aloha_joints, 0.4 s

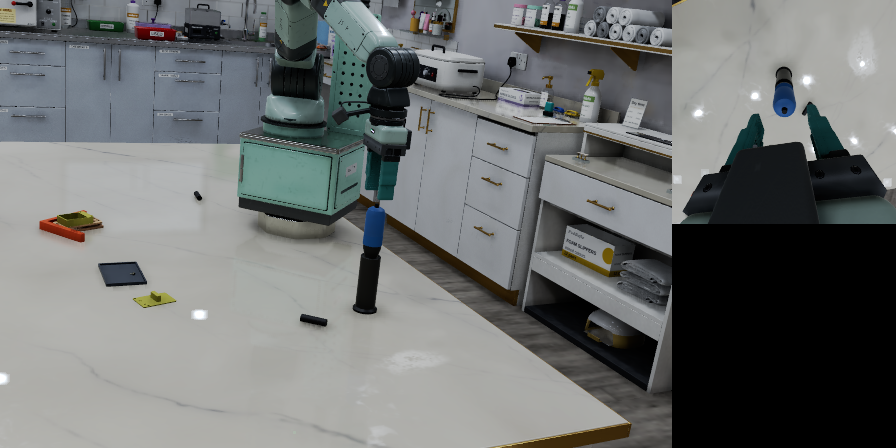R joints -15 46 41 89 -34 58 -62, 404 326 244, 0 0 -100, 78 62 0, 58. Camera 1778 731 598, -90 -32 -29, -36 93 10
[-0.262, 0.809, 0.723, 1.549, -0.595, 1.016, -1.090, 0.62]

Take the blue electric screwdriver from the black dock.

[-0.265, 0.820, 0.715, 1.554, -0.603, 1.000, -1.087, 0.62]
